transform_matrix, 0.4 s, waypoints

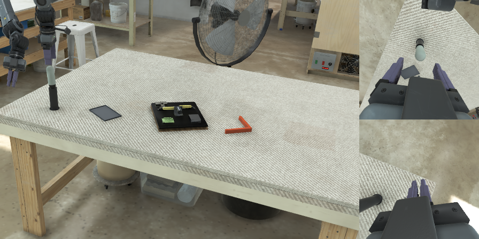R 471 -261 903, 58 0 -82, 28 -94 19, 11. L 393 -92 1019, 0 1 -100, -98 -19 0, 80. Base. Camera 2140 722 1663, -89 -10 -45, -14 99 6
right matrix: 0.769 0.280 0.575 0.471 0.340 -0.940 0.003 -0.261 0.542 0.193 -0.818 0.903; gripper: 0.011
left matrix: 0.186 -0.982 -0.002 0.393 -0.982 -0.186 0.009 -0.092 -0.009 0.000 -1.000 1.019; gripper: 0.080
base: 0.000 0.000 0.000

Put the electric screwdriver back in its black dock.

done
